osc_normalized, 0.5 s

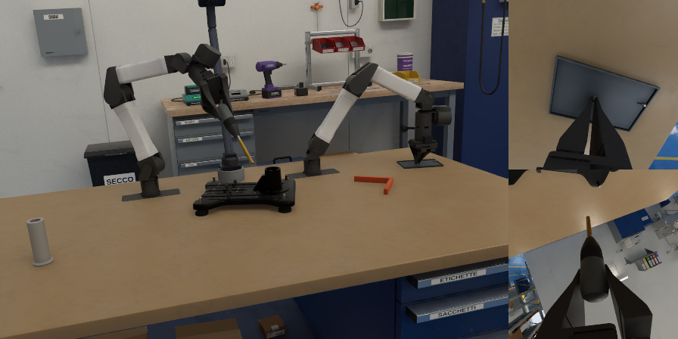R 286 -53 1046, 83 28 -47, -20 95 23, 37. L 124 702 775, 0 0 -100, 14 99 0, 6. Camera 1686 -300 1251, -94 22 -26, 24 97 -6

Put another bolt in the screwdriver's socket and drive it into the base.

[-0.005, -0.005, -0.008, -0.003, 0.004, 0.004, 0.27, 0.002, 0.005, 0.000, 0.007, -0.002, -0.002, 0.45]
